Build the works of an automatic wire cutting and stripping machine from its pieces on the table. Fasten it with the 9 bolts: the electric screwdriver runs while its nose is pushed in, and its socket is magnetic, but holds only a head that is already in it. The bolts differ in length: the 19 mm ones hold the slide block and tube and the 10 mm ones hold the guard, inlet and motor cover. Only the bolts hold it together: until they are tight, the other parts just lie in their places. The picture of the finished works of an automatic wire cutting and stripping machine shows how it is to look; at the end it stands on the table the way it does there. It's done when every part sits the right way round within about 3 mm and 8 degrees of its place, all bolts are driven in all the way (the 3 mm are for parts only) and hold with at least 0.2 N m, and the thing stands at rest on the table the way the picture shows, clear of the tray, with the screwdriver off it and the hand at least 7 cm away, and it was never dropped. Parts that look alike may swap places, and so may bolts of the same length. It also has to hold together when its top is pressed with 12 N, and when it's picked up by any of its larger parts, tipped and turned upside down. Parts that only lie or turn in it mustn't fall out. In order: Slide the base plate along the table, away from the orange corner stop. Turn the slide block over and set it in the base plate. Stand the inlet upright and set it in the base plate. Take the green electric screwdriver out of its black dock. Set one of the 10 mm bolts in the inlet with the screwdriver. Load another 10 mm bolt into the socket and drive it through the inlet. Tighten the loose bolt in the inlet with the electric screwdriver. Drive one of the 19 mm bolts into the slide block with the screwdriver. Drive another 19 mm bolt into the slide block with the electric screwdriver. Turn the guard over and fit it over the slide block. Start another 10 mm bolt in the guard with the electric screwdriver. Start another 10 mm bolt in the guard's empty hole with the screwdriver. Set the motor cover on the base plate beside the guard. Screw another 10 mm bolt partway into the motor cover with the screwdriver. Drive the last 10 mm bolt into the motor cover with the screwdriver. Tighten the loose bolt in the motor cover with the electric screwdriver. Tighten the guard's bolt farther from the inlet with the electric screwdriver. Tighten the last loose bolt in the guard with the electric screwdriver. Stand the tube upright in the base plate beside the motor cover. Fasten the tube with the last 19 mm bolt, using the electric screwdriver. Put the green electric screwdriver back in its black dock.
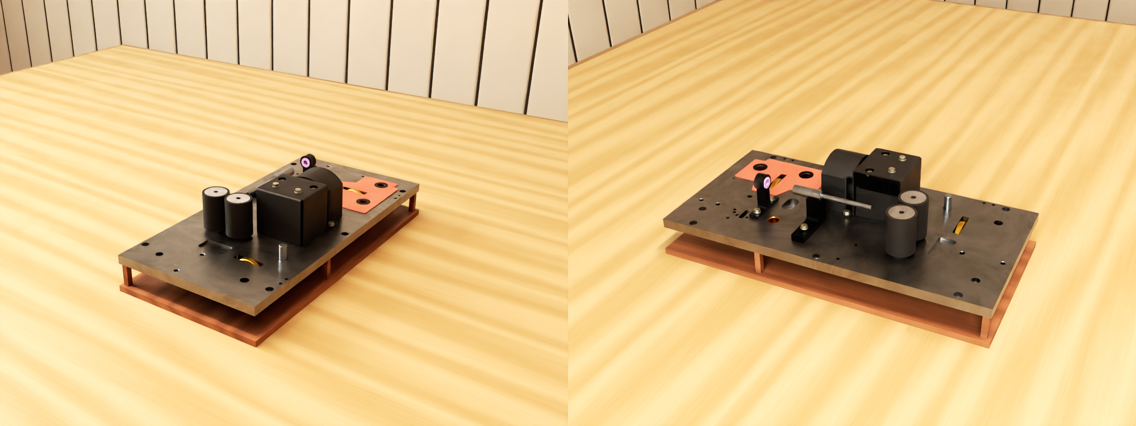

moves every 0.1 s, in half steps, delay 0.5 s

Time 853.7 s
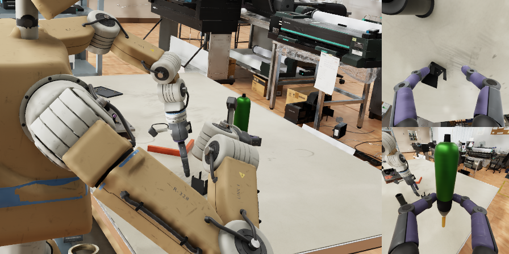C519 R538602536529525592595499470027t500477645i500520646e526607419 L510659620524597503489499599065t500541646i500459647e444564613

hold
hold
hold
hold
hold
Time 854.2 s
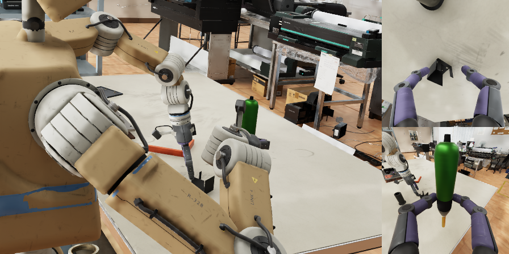C519 R541602532528525593596499471027t500477645i500520646e531607416 L512659616524597504488499599065t500541646i500459647e446564609

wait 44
L499494498t500493500i500507500
L498484497500496500500t500488500i500512500
L499470496502492499500t500488500i500512500
L504452495502484499500t500488500i500512500
L510434493502478499500t500488500i500513500
L515420489503468498500t500497500i500502500
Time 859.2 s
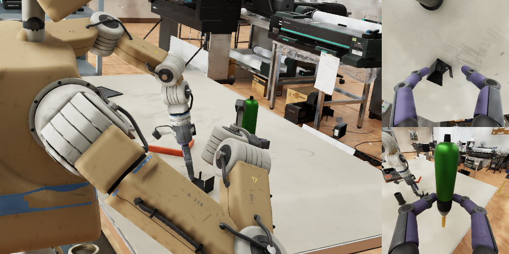C519 R541602533529525593596499471027t500477645i500520646e531607416 L512659617524597504488499599065t500541646i500459647e446564609

L519416486505460496500t500491497i500514496
L531430482505448496500t500481493i500527489
L542456479505442494500t500472488i500539480
L545496480506440491500t500478490i500531483
L539528482507444490500t500510505i500486507
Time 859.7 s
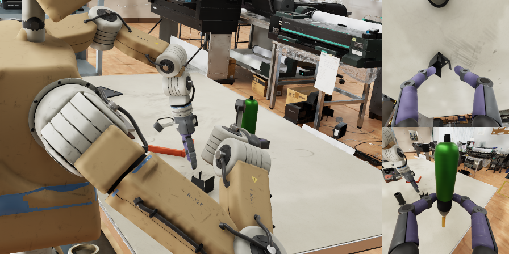C519 R541602533529525593596499471027t500477645i500520646e531607416 L513650616525597507478499597033t500524646i500475647e446559609

L528550484507452490500
L519556489506464491500
L510546493502478493500
L502532496501486494500
L499514498502494496500
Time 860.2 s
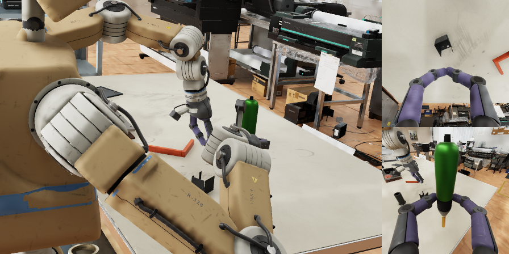C519 R541602533529525593596499471027t500477645i500520646e531607416 L522637612523595522437497578000t500508641i500497639e454555601

hold
hold
hold
hold
hold
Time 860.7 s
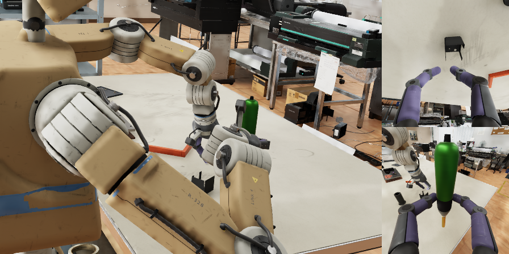C519 R541602533529525593596499471027t500477645i500520646e531607416 L527649610521593532417499556018t500518646i500483646e462564594

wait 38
L496502501
L497508502
L496518505
L499528506e511518485
L500534507498500501500
L501534509
L498536507
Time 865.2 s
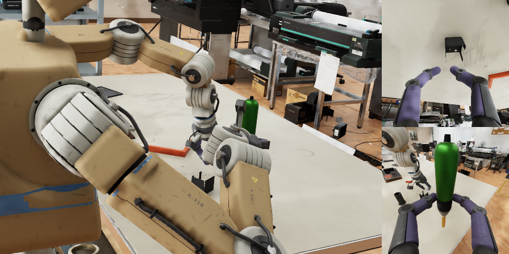C519 R541602533529525593596499471027t500477645i500520646e531607416 L527650610521592532417500556018t500518646i500483647e462565594

L499526506
L500514503
L498508501
L498504501
hold
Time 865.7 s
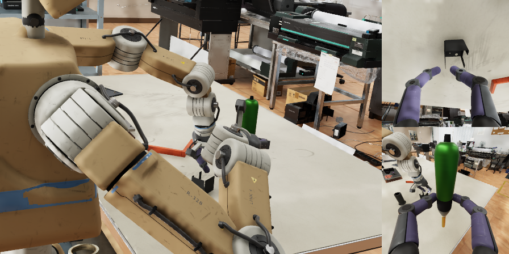C519 R541602533529525593596499471027t500477645i500520646e530607415 L528658612520593531417499556018t500518646i500483647e464569591

hold
hold
Lt500495500i500505500
hold
Lt500495500i500505500
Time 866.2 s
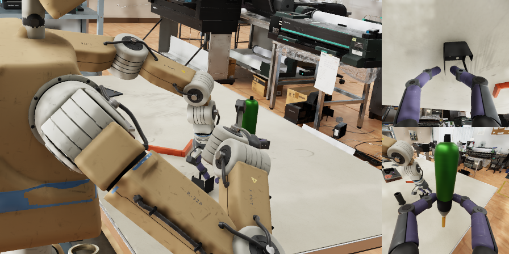C519 R541602533529525593596499471027t500477645i500520646e530607415 L529663613521593531417500556018t500518646i500483647e465573589

Lt500495500i500505500
Lt500495500i500505500
Lt500495500i500505500
Lt500495500i500505500
Lt500499500i500501500
Lt500490495i500516492
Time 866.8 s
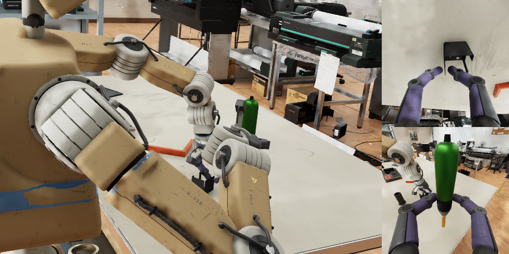C519 R541602533529525593596499471027t500477645i500520646e530607415 L529663614521593531417500556008t500513646i500487647e465573589

Lt500480488i500530481
Lt500474482i500538472
Li500536474
Lt500475484i500536474
hold
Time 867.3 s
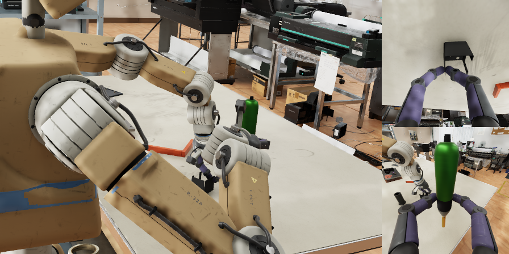C519 R541602533529525593596499471027t500477645i500520646e530607415 L529663614521593531417500556000t500507646i500492647e465573589

Lt500476485
hold
hold
hold
hold
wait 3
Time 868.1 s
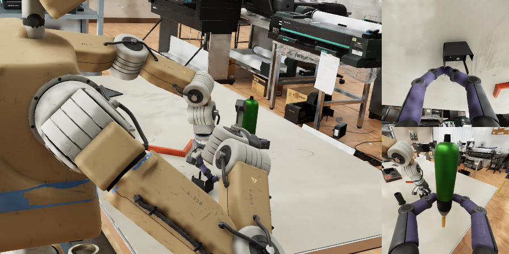C519 R541602533529525593596499471027t500477645i500520646e530607415 L529663614521593531417500556000t500505645i500494646e465573589

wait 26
Li500537473
L496492498
L495486496
L492478499498496497500
L489472498491492491500
L486470498484484485500
L485472496476478478500
L482478496469470471500
L478484494461464467500
L475488493455462466500
L474490494452460465500
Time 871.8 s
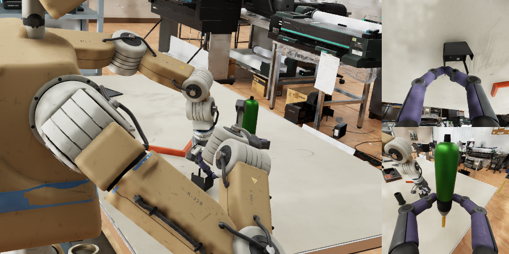C519 R541602533528525593596499471027t500477645i500520646e530607415 L528659613522593530416503554000t500505645i500494646e463571593

L474488494452460468500
L475488493453460470500e419526535
L476490490452458471500
L476490490451458474500
L475490489450458475500
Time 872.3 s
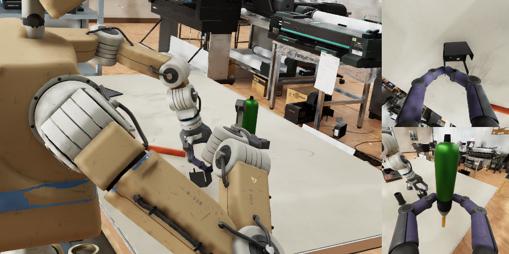C519 R541602533528525593596499471027t500477645i500520646e530607415 L525655611540591513410536524000t500505645i500494646e445572610

L475488489451458477500
L473490487450458479500
L472488488451458481500
L471486487453456483500
L469486485453454483500e453510500
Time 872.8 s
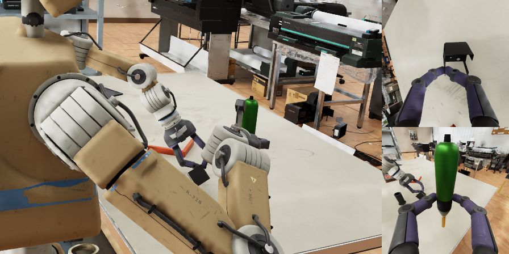C519 R541602533528525593596499471027t500477645i500520646e529607415 L519652609561579496424558471000t500505645i500494645e423579619

L469484481454452484500
L466482480458450486500
L461480481462446486500
L457480479467444482500
L457478475475442476500
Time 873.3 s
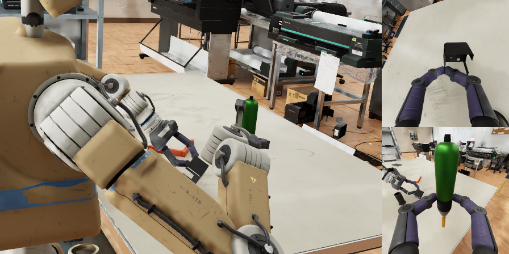C519 R541602533528525593596499471027t500477645i500520646e529607415 L513650607577564493455545423000t500505645i500494645e406585620

L458478473484444475500
L457480475490448475500
L457484479496456478500e510624429
L464490484503466483500
L472494493506478488500
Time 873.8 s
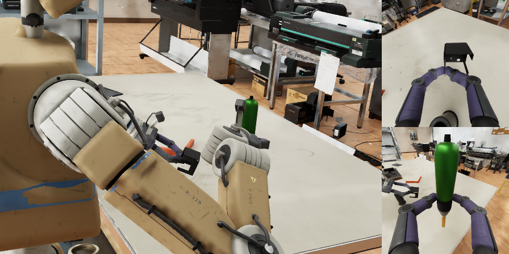C519 R541602533528525593596499471027t500477645i500520646e530607415 L504645603585552510502515401000t500505645i500494645e396588619

L486494495507488492500
L495496496
L500496497503498498500
hold
hold
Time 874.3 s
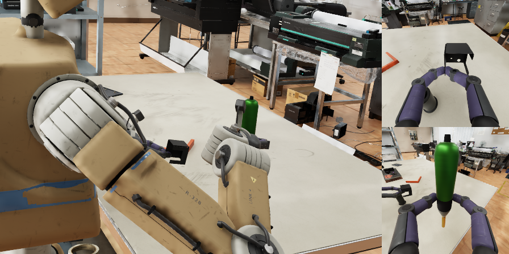C519 R541602533528525593596499471027t500477645i500520646e530607415 L494640598584538539542501409000t500505645i500494645e395610607

hold
B500505500
B499515500
B498529500
B498542500
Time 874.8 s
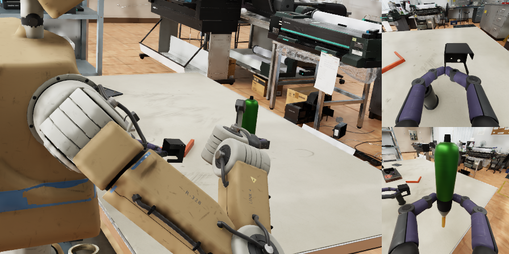C519 R541602533529525593596499471027t500477645i500520646e530607415 L492640598583535545547502412000t500505645i500494645e395615602

L494500505 B498553500
B497560500
B497564500
B497563500
B497561500
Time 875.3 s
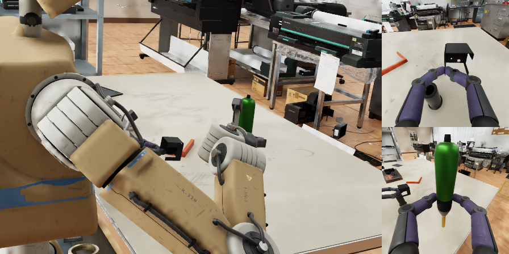C519 R538602537528524593596499471027t500477645i500520646e527607421 L490640602582534545547502412000t500505645i500494645e392616607

L499496498 B497554500
B498543500
Lt500477486 B499530500
B499516500
hold
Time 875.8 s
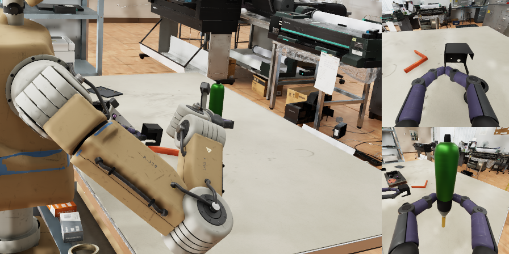C519 R522602564529525593596499471027t500477645i500520646e511607446 L474640629583534545547502412000t500505645i500494645e377616633

hold
hold
hold
hold
hold
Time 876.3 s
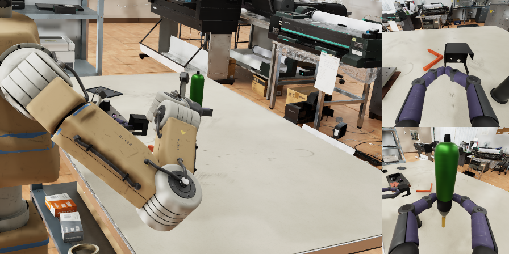C519 R512602581529525592596499471027t500477645i500520646e501607462 L463640646583534544547502412000t500505645i500495645e367616649

hold
hold
hold
hold
hold
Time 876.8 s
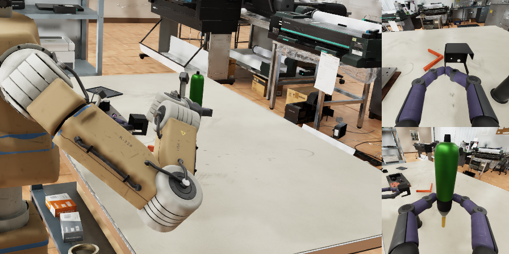C519 R512602581529525593596499471027t500477645i500520646e501607463 L463640646583534545547502412000t500505645i500495645e366615650

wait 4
L499500498
L499512498
L499528498e491508491
L500550497
L500570497
L502582499500502500500
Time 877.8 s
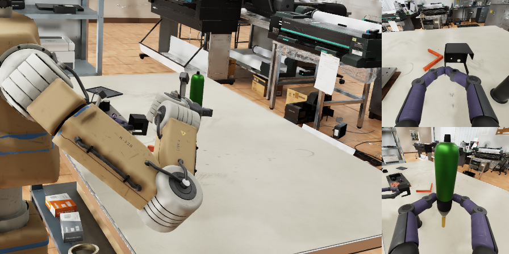C519 R512602580529525593596499471027t500477645i500520646e501607463 L463640645583534545547502412000t500505645i500495645e366615649

L500582500
L497570500
L494548499
L496530498
L499514498
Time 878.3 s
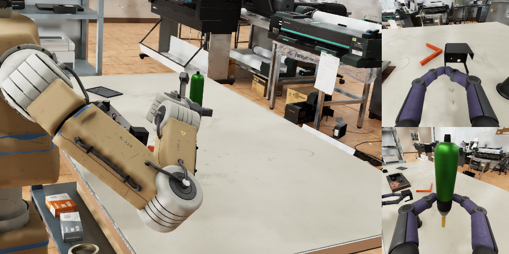C519 R512602580529525593596499471027t500477645i500520646e501607463 L464653645583534545547502412000t500505645i500495645e365618647

hold
hold
hold
hold
hold
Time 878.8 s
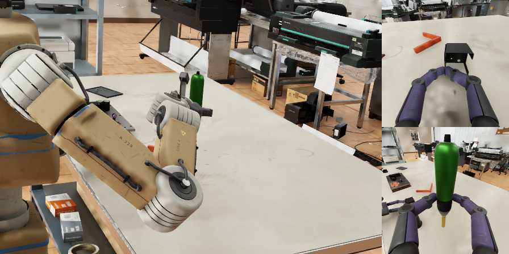C519 R512602580529525593596499471027t500477645i500520646e501607463 L464667646583534544546502411000t500505645i500495645e366621643

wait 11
L497498500
L498500501500500497500
L497502500501498494500
L499502498500498493500
L499504498500498490500
L497504500502496489500
L496506498500496490500
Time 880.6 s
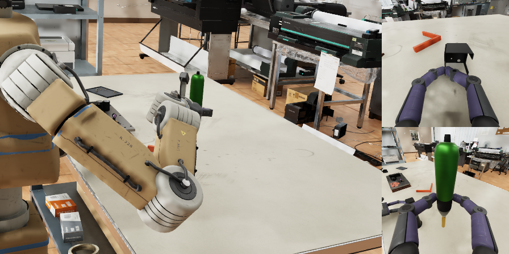C519 R512602580529525593596499471027t500477645i500520646e501607463 L464668646583534544546502411000t500505645i500495645e366621643

L494506499501498492500
L497504500501498494500
L499504498499498496500
hold
L499502498
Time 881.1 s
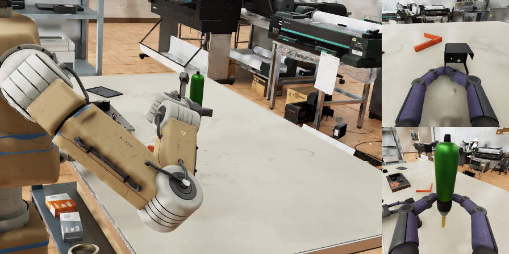C519 R512602580529525593596499471027t500477645i500520646e501607463 L464669646584528546548499413000t500505645i500495645e366624640

L499502498
hold
L499500498
L498502501
L499496498
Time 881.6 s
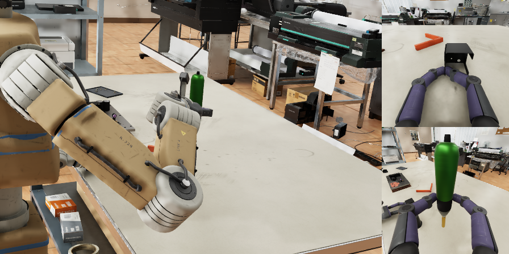C519 R512602580529525593596499471027t500477645i500520646e501607463 L464671646585524547549497413000t500505645i500495645e366626637

L499496498
hold
hold
hold
hold
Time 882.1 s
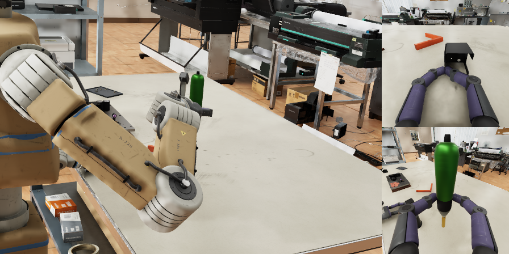C519 R512602580529525593596499471027t500477645i500520646e501607463 L464672646585524547549497413000t500505645i500495645e367626637

hold
Lt500478487i500535474
L498498501t500489495i500519490
Lt500501500i500500501
Lt500502500i500498500
Lt500504500i500496500
Lt500508500i500491500
Lt500510500i500489500
Lt500510500i500489500
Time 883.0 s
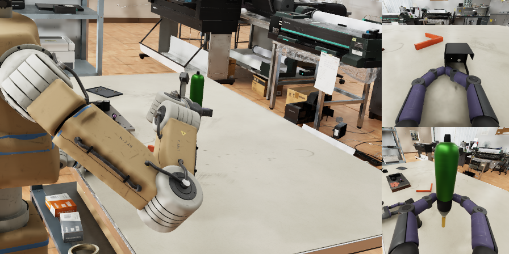C519 R512602580529525593596499471027t500477645i500520646e501607463 L464672646585524547549497413000t500505645i500494646e367626637

Lt500508501i500491501
Lt500501501
Lt500496499i500504499
Lt500488496i500517494
Lt500482492i500527488
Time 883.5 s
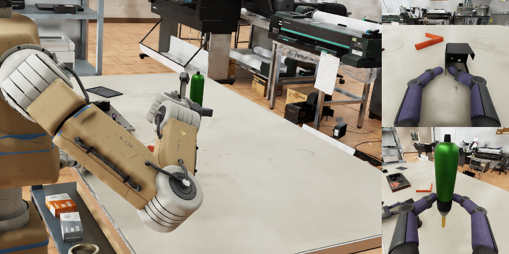C519 R512602580529525593596499471027t500477645i500520646e501607463 L464672646585524547549497413013t500515645i500486646e367626637

Li500524489
Lt500494498i500509497
Lt500500501i500499502
L499496498t500507504i500490505
Li500490504
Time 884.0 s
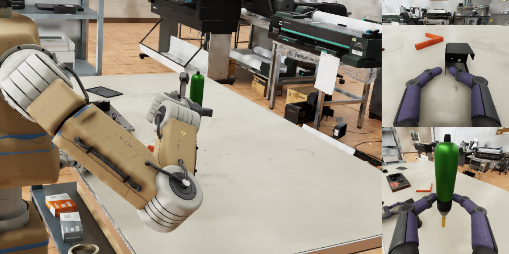C519 R512602580529525593596499471027t500477645i500520646e501607463 L464672646585525547549497413005t500512643i500490643e367626637

Lt500506502i500491503
hold
hold
hold
hold
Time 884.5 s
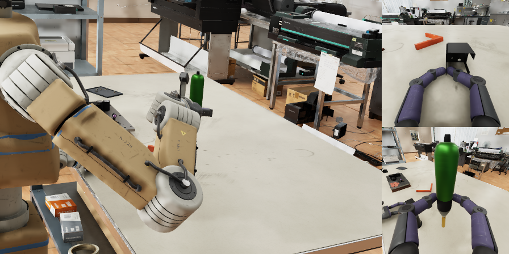C519 R512602580529525593596499471027t500477645i500520646e501607463 L464672646585525547549497413004t500512645i500491644e366626637

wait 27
L497496500
L495492496
L491484494
L482468489503502500500t500503500i500496500
L478452484507506502500t500507500i500493500
L483440477516512508500t500520500i500479500
L494428475525520514500t500521500i500478500
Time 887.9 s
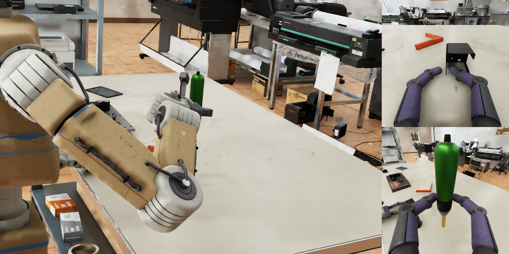C519 R512602580529525593596499471027t500477645i500520646e501607463 L463671646585525547549497413014t500516646i500485646e366626637

L510420470539530519500t500516500
L522420469548538522500i500491500
L529424469556546526500e511446556
L529432469560548525500
L529438469568552525500
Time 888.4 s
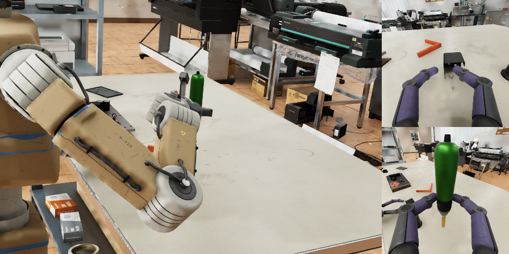C519 R512602580529525593596499471027t500477645i500520646e501607463 L460661642586525544544505410039t500529646i500473647e362623640

L526448468568552522500
L526456468571554520500
L524462468572554517500
L519468471569554514500
L518472474568554512500
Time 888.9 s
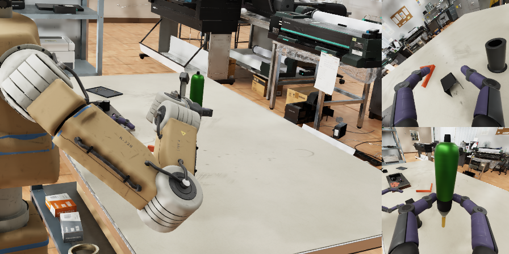C519 R512602581529525593596499471027t500477645i500520646e501607463 L466643634593529524505553415063t500540646i500460647e362611653

L518476477569556509500e521440529
L518480477570558508500
L513484481571558505500
L511486482570558504500
L509488486567558500500
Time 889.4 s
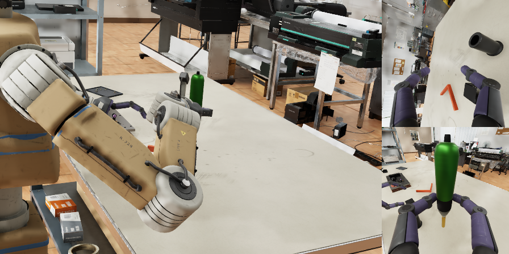C519 R512602581529525593596499471027t500477645i500520646e501607463 L472633626593537501465589470063t500540646i500460647e365597662

L508490487566558499500
L507490490566560499500
L509494491563560498500
L506496495564562496500
L506500498562564494500e541472502
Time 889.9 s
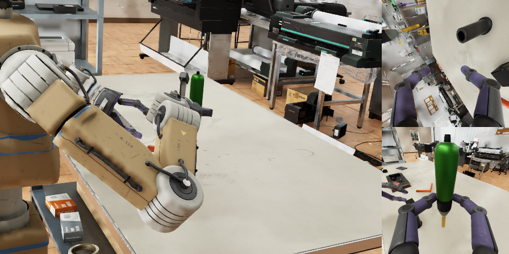C519 R512602581529525593596499471027t500477645i500520646e501607463 L476630621586547482465582545063t500540646i500460647e370586667

L506500501561564495500
L505502504558566495500
L503504508558568495500
L504506512556570496500
L502506513554570495500
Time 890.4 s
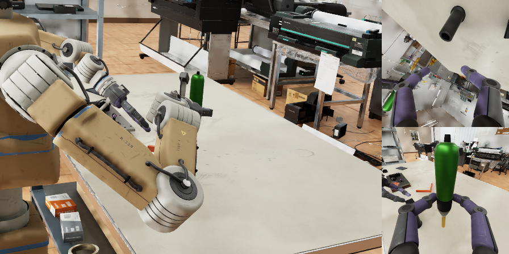C519 R512602581529525593596499471027t500477645i500520646e501607463 L478629619574559468506541591063t500540646i500460647e377579669

L501508514552572497500
L501508519550572498500e561460485
Re501500502 L499508523547576500500
L498508528545576504500
L499506533542578504500
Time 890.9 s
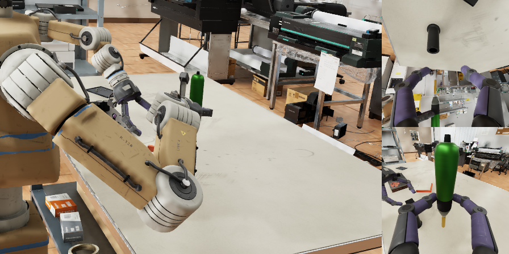C519 R512602581529525593596499471027t500477645i500520646e501607463 L479631622556574463562493578063t500540646i500460647e388572669

L496510535540580508500
L494508536537580510500
L494510539532582514500
L493516542526582516500
L495524544520578517500
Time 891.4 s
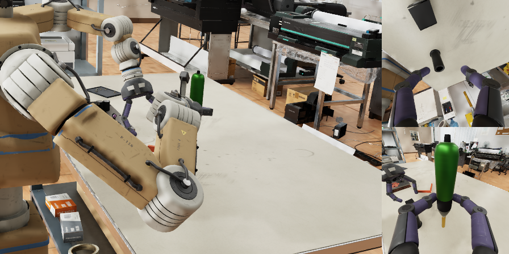C519 R512602581529525593596499471027t500477645i500520646e501607463 L479634628531589467595472514063t500540646i500460647e403562665

L496532542516574518500
L496540535512564516500
L497544527507552512500
L496536515503532508500
L496524508502520503500
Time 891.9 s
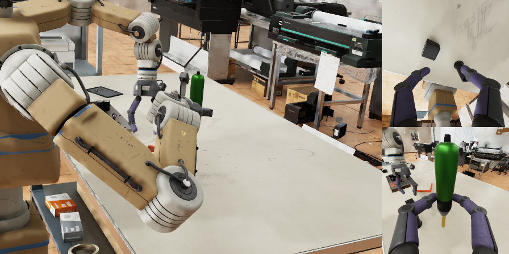C519 R512602580529525593596499471027t500477645i500520646e501607463 L477639639501598480580487442063t500540646i500460647e421553653

hold
hold
L495500496
hold
hold
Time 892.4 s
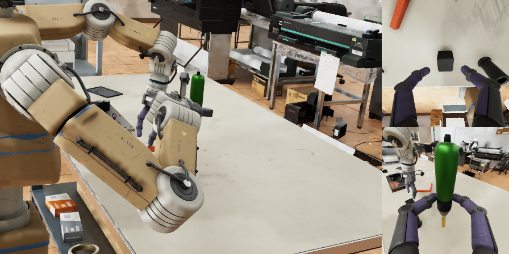C519 R512602580529525593596499471027t500477645i500520646e501607463 L477648647483598489548499412063t500540646i500460647e438559635

hold
hold
hold
hold
hold
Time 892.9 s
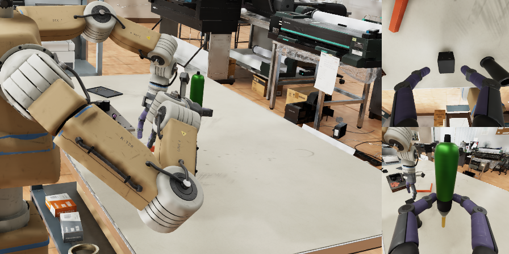C519 R512602580529525593596499471027t500477645i500520646e501607463 L477650647482598491545499411063t500540646i500460647e438560634

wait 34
L494502499
L493510498
L492522496
L492532493499500498500
L491538494
L492540496
L492532499
L494522499
L494514499
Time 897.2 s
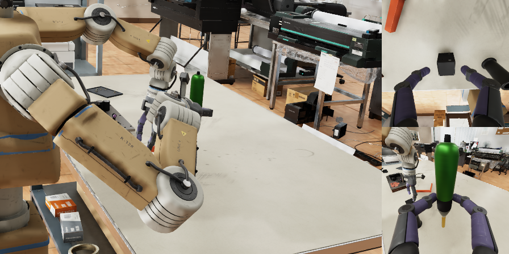C519 R512602580529525593596499471027t500477645i500520646e501607463 L476653647482598490545499411063t500540646i500460647e438562634

L496508498
L496504498
L496500498
hold
hold
